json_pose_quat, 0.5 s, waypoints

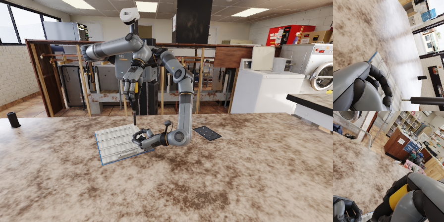R 547 224 1035, 6 -1 -100, 99 -9 6, 26, tips 17 27 123, 26 70 124, 6 70 124, -14 42 56. L 556 228 854, -50 -86 8, -72 47 52, 0, tips 17 -39 107, 24 -52 108, 6 -44 70, -13 -41 62. Base. Camera 1150 526 1245, -90 -23 -38, -26 97 2
{"right": {"position": [0.547, 0.224, 1.035], "rotation": [0.024, 0.737, 0.675, 0.017], "gripper": 0.026, "thumb": [0.017, 0.027, 0.123], "index": [0.026, 0.070, 0.124], "middle": [0.006, 0.070, 0.124], "ring": [-0.014, 0.042, 0.056]}, "left": {"position": [0.556, 0.228, 0.854], "rotation": [0.712, 0.484, -0.475, 0.180], "gripper": 0.000, "thumb": [0.017, -0.039, 0.107], "index": [0.024, -0.052, 0.108], "middle": [0.006, -0.044, 0.070], "ring": [-0.013, -0.041, 0.062]}, "base": [0.000, 0.000, 0.000]}

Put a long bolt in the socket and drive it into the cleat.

{"right": {"position": [0.550, 0.225, 1.045], "rotation": [0.024, 0.729, 0.684, 0.016], "gripper": 0.011, "thumb": [0.021, 0.061, 0.109], "index": [0.026, 0.054, 0.119], "middle": [0.005, 0.052, 0.117], "ring": [-0.013, 0.042, 0.056]}, "left": {"position": [0.509, 0.252, 0.845], "rotation": [0.601, 0.378, -0.691, 0.134], "gripper": 0.002, "thumb": [0.017, -0.034, 0.108], "index": [0.025, -0.060, 0.109], "middle": [0.006, -0.044, 0.075], "ring": [-0.013, -0.040, 0.066]}}
